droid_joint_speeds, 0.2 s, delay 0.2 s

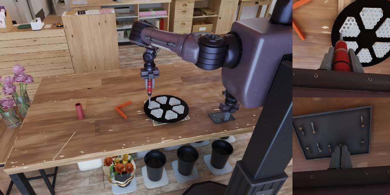R joints 44 35 -91 87 -56 -35 -50, 353 -132 775, 1 0 -100, 4 -100 0, 2. L joints 94 44 -123 75 -61 10 -57, 545 334 965, 0 0 -100, 0 -100 0, 29. Torso joints 873. Base. Camera -520 563 1644, 80 -16 -58, -20 -98 -1

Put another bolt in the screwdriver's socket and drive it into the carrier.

[0.03, 0.05, 0.03, 0.11, -0.10, -0.02, 0.07, 1.00, 0.00, 0.00, 0.00, 0.00, 0.00, 0.00, 0.00, 1.00, 0.000, 0.000, 0.000, 0.00]
